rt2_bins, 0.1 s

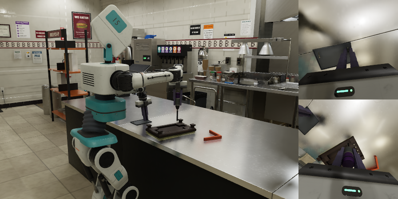R 581 -91 185, 0 0 -100, 71 -71 0, 33. L 495 191 18, 16 0 -99, 99 -4 16, 12. Base. Camera -669 -1424 588, 58 79 -20, 80 -60 0

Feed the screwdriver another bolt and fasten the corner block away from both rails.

0 128 128 127 128 128 128 255 128 128 128 128 128 128 240 128 128 128
